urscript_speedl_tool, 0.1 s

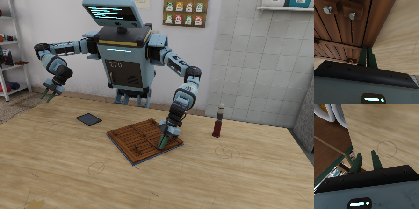R -668 511 1145, -55 77 -33, 80 59 4, 28. L 47 611 846, -36 89 -26, 58 -1 -82, 4. Base. Camera 646, 2 41 91, 100 -4 0

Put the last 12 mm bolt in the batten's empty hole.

speedl(in_tool([0.000, 0.000, 0.000, 0.00, 0.00, 0.00]), a=5) # right
rq_move(190) # right
speedl(in_tool([0.000, 0.000, 0.000, 0.00, 0.00, 0.00]), a=5) # left
rq_move(255) # left
set_base([0.000, 0.000, 0.00])
